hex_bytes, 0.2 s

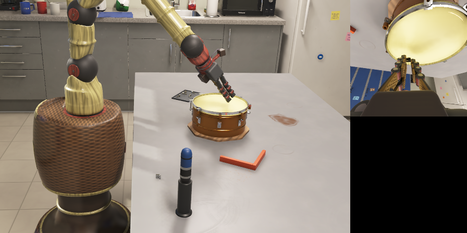R 225 526 1493, 56 76 32, -53 3 85, 12. Base. Camera 694, 1 39 92, 100 -3 0

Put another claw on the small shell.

8337CE8948217E7877FF6800800800
